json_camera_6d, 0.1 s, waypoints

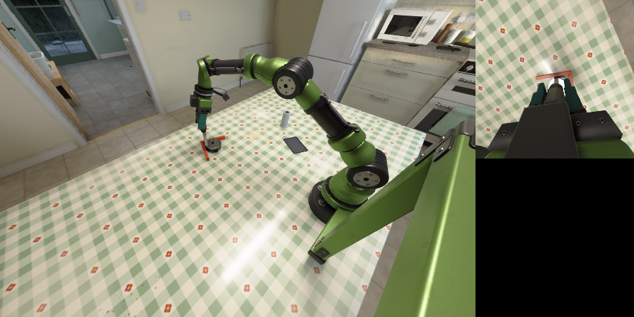R -161 -150 679, -25 74 62, -38 -67 64, 37. Camera 547, 0 -69 -73
{"arm": {"position": [-0.161, -0.150, 0.679], "rotation": [-0.891, 0.076, -0.449, -0.380, -0.667, 0.641], "gripper": 0.037}}

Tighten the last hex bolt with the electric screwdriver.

{"arm": {"position": [-0.165, -0.159, 0.688], "rotation": [-0.891, 0.083, -0.446, -0.381, -0.671, 0.636], "gripper": 0.000}}
